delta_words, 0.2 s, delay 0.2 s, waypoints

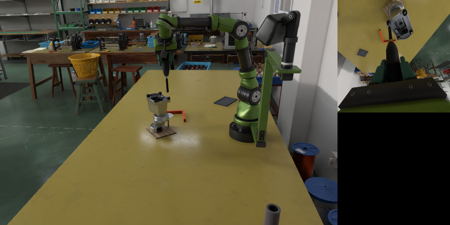R -26 271 1239, -4 83 56, -99 4 -12, 37. Camera 648, -1 39 92, 100 4 0

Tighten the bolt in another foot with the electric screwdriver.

R left 5 down 9 away 2 tipnear 1 tipright 2 close 37
